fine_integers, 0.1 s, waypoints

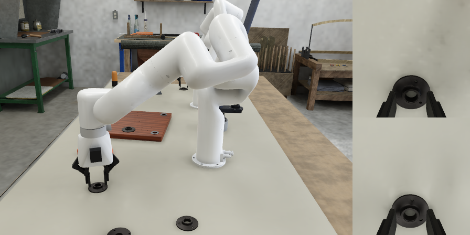R 159 -696 39, 0 0 -100, -100 0 0, 42. L 424 539 38, 0 0 -100, -95 -30 1, 42. Camera 164 1414 565, 2 -94 -34, -100 -3 2
15850,-69612,3869,-22250,22175,-22,4223,42445,53861,3837,25342,-18504,-52,4241

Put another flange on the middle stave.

15872,-69589,3886,-22251,22178,-27,4223,42492,53751,3108,25345,-18503,-45,4241
